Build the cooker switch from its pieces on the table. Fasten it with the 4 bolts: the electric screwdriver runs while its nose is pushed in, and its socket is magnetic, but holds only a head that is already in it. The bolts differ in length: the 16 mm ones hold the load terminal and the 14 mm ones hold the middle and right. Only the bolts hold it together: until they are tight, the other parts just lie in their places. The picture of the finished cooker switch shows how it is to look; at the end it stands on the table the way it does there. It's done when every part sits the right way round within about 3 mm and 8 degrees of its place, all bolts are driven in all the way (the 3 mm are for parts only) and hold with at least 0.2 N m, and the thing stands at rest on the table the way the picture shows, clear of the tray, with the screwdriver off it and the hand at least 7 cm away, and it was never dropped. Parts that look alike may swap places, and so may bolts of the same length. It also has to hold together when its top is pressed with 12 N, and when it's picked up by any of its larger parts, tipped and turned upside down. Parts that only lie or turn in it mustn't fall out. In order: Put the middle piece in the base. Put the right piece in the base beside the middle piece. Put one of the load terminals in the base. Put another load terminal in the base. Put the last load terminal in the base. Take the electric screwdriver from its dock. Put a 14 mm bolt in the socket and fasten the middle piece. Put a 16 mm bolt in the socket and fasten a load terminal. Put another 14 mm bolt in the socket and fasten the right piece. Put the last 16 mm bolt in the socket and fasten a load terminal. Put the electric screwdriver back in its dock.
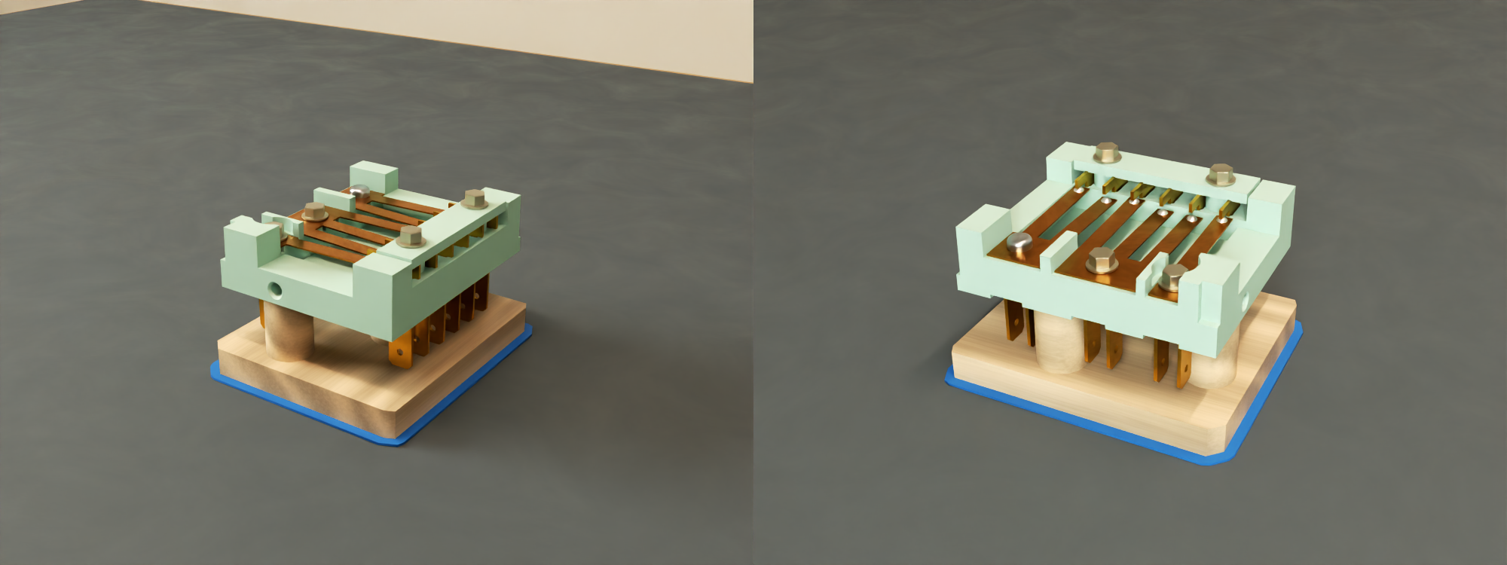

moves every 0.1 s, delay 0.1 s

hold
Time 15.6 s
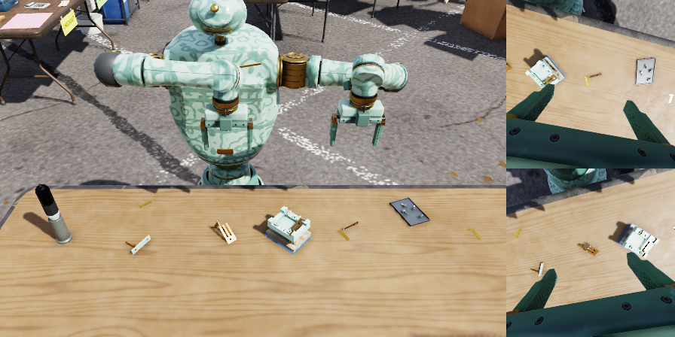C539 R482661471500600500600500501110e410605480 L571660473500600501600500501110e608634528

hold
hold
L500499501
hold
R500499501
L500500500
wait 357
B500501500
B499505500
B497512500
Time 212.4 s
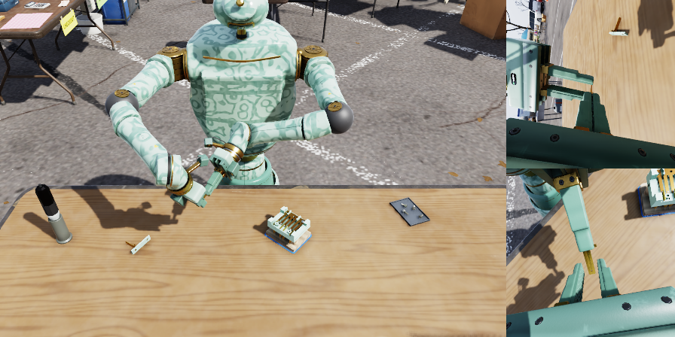C539 R461697453523588540583503445022e407638490 L465694459449546427523589541000e561647490

R497485495
R495477492
R492472490500501501500 L501499500501500501500
R488472489500503502500 L503500500502499501500
R482481491499509505503 L509500498506497502500
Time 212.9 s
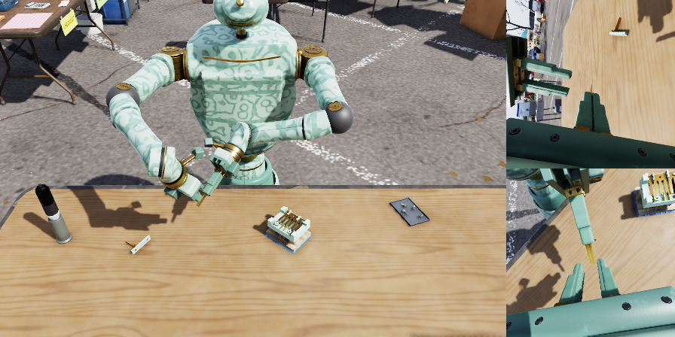C539 R457686449523589540582504443022e409631490 L465694458449547428522588542000e561647490

R473498494499517510500 L518502496514494503500
R465513497498524514497 L527503494521490504500
R460523498498529516500 L536504491526486505500
R458527499497531515500 L541504490529483505500
R458529500496532515500 L542504491529480504500
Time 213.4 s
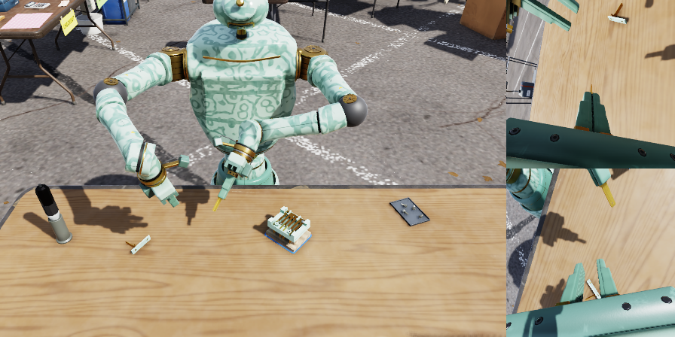C539 R439692446516595528547517413020e396632495 L481696455458569441503566575000e573640492

R459530500495533514500 L542503492529478503500
R458532499494534513500 L542503492528477501500
R458532498494534511503 L542502491527476500500
R458533498493534510500 L542503491526475498500
R460532497493533509496 L542503491525474496500
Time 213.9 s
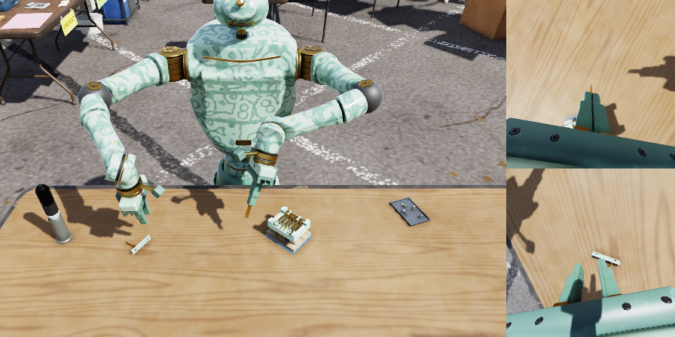C539 R417710446506599511484512402023e382639503 L503698450476591467465523591000e581631495

R463528497493531507500 L542504490523473494500
R470522498493525505500 L541504490521473492500
R480514500495517504500 L539506492519475491500
R489507501497509502500 L532508494515480492500
L521513496509487494500
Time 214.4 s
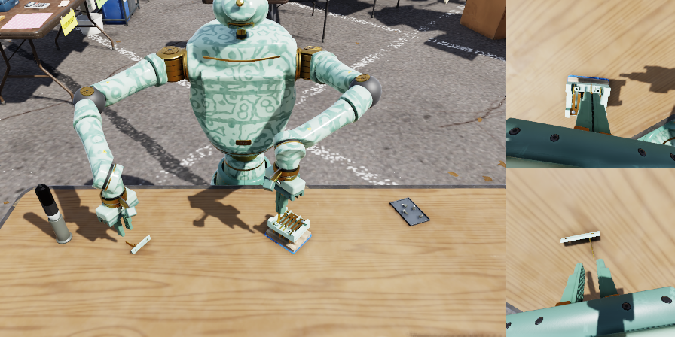C539 R403720445500600500447500415020e376645508 L522701446495600496429499570000e577629494

L513515498505492495500
R500499500500500500500 L506512500
L503508501
L501503501
hold
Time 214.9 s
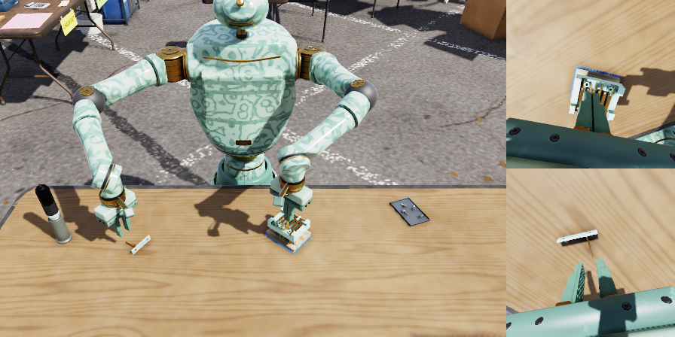C539 R403720445500600500447500415020e375645509 L526706445499600501424499565000e576632493

hold
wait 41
L501501500
L501502500
L500502500
L500502500
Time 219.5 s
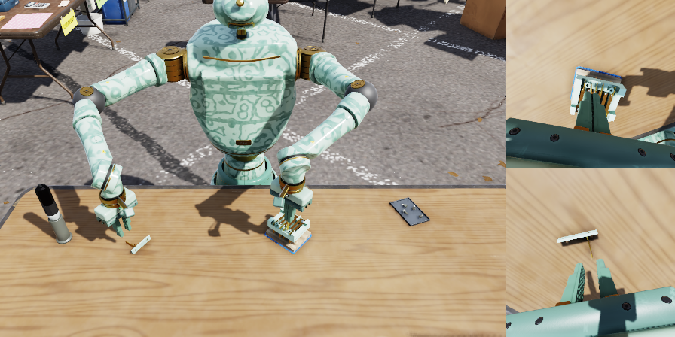C539 R403720445500600500447500415020e375645509 L526707445499600501424499565000e576632493

L500502501
L501503501
L501503501
L501502501
hold
